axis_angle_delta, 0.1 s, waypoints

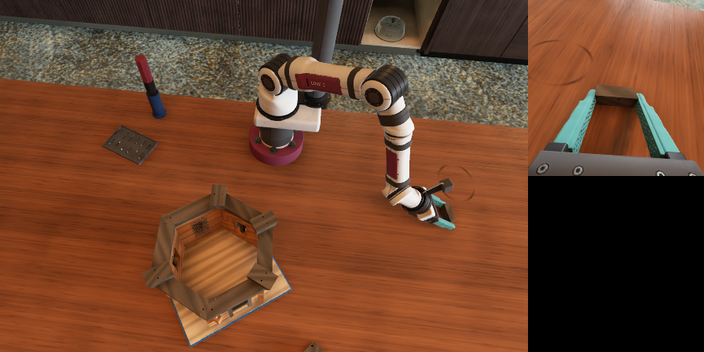R 199 496 18, -15 75 -64, 98 19 0, 55. Camera 707 46 936, -53 -6 -85, -12 99 0

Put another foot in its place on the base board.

position: -0.1 0.0 0.1; gripper: 4.5
